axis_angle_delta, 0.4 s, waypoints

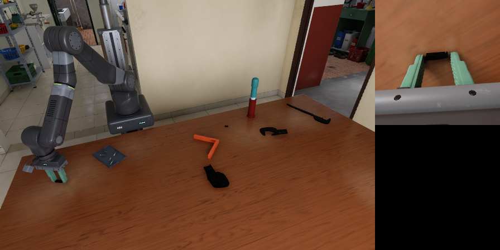R 470 -354 13, -1 1 -100, -47 -88 0, 40. Base. Camera 1302 -40 703, -80 26 -55, 34 94 -4

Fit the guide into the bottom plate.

position: 0.0 0.0 0.0; rotation: -0.66 0.75 0.01 0.5; gripper: 3.4
base: 0.0 0.0 0.0
